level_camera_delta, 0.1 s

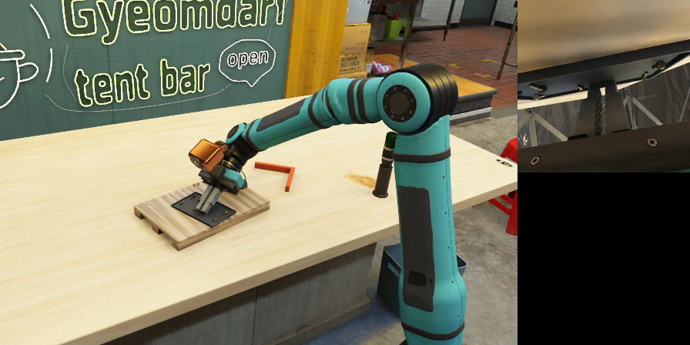R -100 679 1054, -43 57 -70, 85 0 -53, 6. Base. Camera 725, 3 47 88, 100 -7 0

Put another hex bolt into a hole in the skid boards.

R495488503507502496494 B500500500
